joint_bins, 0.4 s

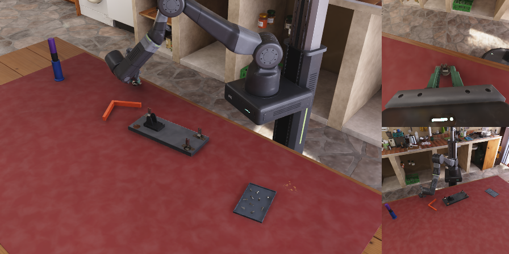R joints 27 67 70 -42 68 -43, 478 -420 31, -50 -43 -75, -66 75 0, 26. Torso joints 438. Base. Camera 1079 1170 971, -40 -70 -59, -87 50 0

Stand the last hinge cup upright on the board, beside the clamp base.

154 102 135 213 81 53 60 128 128 128 128
